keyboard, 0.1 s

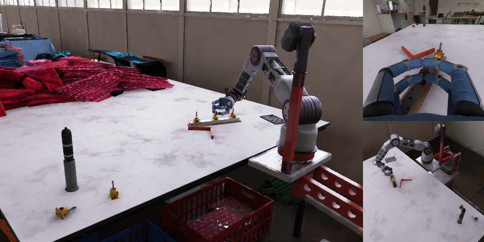R 210 562 1807, -59 24 -77, -79 -1 61, 0, tips 18 -7 131, 18 6 131, -18 9 132, -18 -10 132. Base. Camera 635, 1 33 94, 100 -2 0

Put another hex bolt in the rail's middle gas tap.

> f1
